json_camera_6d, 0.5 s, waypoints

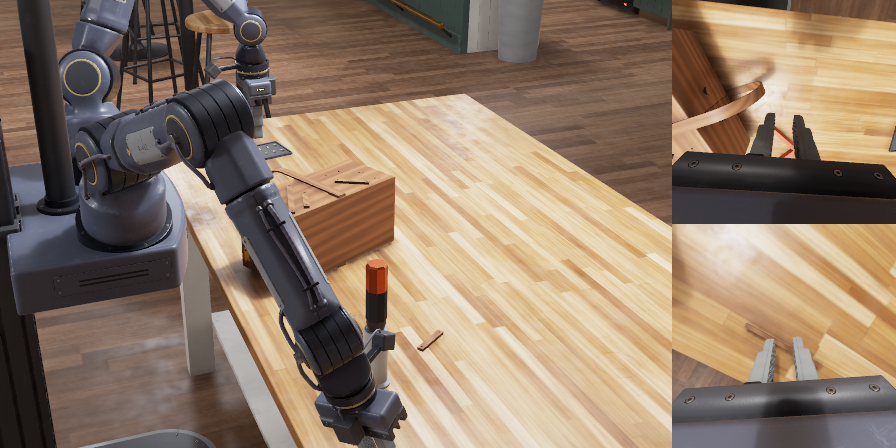R 63 322 1313, 32 79 53, 81 6 -58, 20. L -170 -199 2020, 2 90 44, -34 -41 85, 20. Base. Camera 1673, -1 -90 -44
{"right": {"position": [0.063, 0.322, 1.313], "rotation": [0.486, -0.614, 0.622, 0.814, 0.057, -0.579], "gripper": 0.020}, "left": {"position": [-0.170, -0.199, 2.020], "rotation": [-0.940, 0.165, -0.300, -0.342, -0.407, 0.847], "gripper": 0.020}, "base": [0.000, 0.000, 0.000]}

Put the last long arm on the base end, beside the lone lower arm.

{"right": {"position": [0.058, 0.322, 1.331], "rotation": [-0.132, -0.451, 0.883, 0.987, -0.138, 0.077], "gripper": 0.020}, "left": {"position": [-0.171, -0.199, 2.020], "rotation": [-0.940, 0.165, -0.300, -0.342, -0.406, 0.848], "gripper": 0.020}, "base": [0.000, 0.000, 0.000]}
